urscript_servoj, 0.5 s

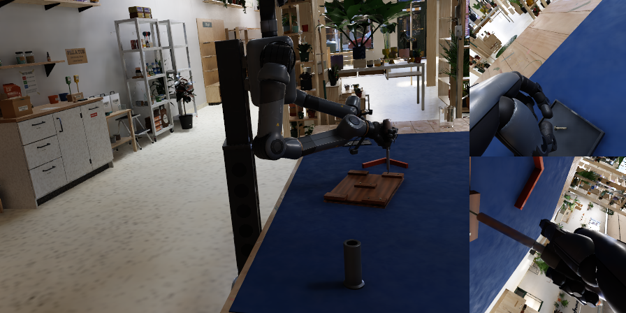R joints -15 18 -38 111 -40 -23 -34, 513 -85 156, 90 -31 -31, 30 95 -8, 0, tips 66 96 78, 23 31 76, 6 28 65, -12 25 63. L joints 1 52 -23 83 12 -63 89, 498 549 31, 0 0 -100, -44 -90 0, 0, tips 17 -36 107, 25 -56 109, 6 -44 75, -13 -40 67. Torso joints 728. Base. Camera 38 -1691 576, -10 96 -25, 99 7 -11
servoj([-0.2559, 0.3204, -0.6673, 1.9426, -0.7035, -0.3986, -0.5889]) # right
rq_move(255) # right
set_thumb([0.066, 0.096, 0.078]) # right
set_index([0.023, 0.031, 0.076]) # right
set_middle([0.006, 0.028, 0.065]) # right
set_ring([-0.012, 0.025, 0.063]) # right
servoj([0.0204, 0.9132, -0.3930, 1.4561, 0.2086, -1.1043, 1.5598]) # left
rq_move(255) # left
set_thumb([0.017, -0.036, 0.107]) # left
set_index([0.025, -0.056, 0.109]) # left
set_middle([0.006, -0.044, 0.075]) # left
set_ring([-0.013, -0.040, 0.067]) # left
set_torso([0.728])
set_base([0.000, 0.000, 0.0000])

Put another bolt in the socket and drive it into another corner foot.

servoj([-0.2530, 0.3267, -0.6719, 1.9504, -0.6955, -0.4096, -0.5898]) # right
set_thumb([0.067, 0.095, 0.079]) # right
set_index([0.023, 0.032, 0.069]) # right
set_middle([0.006, 0.031, 0.060]) # right
set_ring([-0.012, 0.029, 0.056]) # right
servoj([0.0179, 0.9143, -0.3915, 1.4590, 0.2086, -1.1041, 1.5604]) # left
set_index([0.024, -0.056, 0.108]) # left
set_ring([-0.013, -0.041, 0.067]) # left
set_base([0.000, 0.000, 0.0003])
